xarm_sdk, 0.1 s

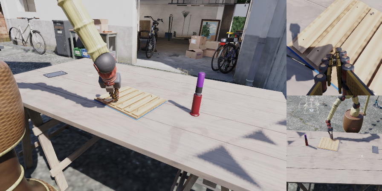R 468 -398 54, 57 26 -78, 47 -88 4, 6. Base. Camera -214 -897 437, 82 40 -41, 45 -89 4
arm.set_servo_cartesian([468.2, -397.8, 54.1, 176.8, -38.5, 30.1])
arm.set_gripper_position(40)
base.move(0.0, 0.0, 0.0)

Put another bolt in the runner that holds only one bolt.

arm.set_servo_cartesian([466.7, -397.6, 52.8, 176.8, -38.5, 30.1])
arm.set_gripper_position(0)
base.move(-0.1, 0.2, 0.0)
